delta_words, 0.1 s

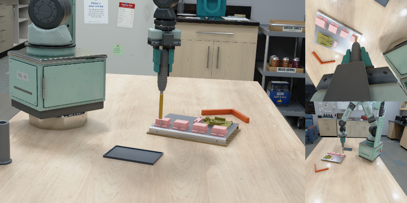R 45 284 1581, 0 100 1, -96 0 -29, 31. Camera 502, 1 24 97, 100 -4 0

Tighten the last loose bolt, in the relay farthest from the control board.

R right 1 up 9 close 31
